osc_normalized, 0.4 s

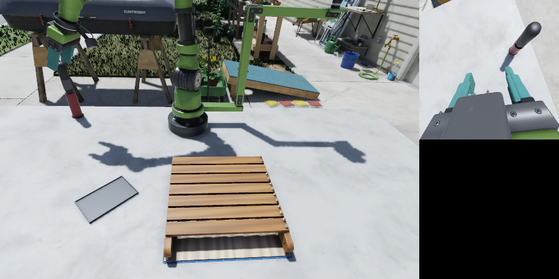R 56 -417 284, -9 -48 -87, -98 18 0, 60. Camera 838 10 551, -80 8 -60, 7 100 5

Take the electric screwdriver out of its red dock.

[-0.496, -0.334, 0.042, -0.035, 0.004, -0.298, -0.27]
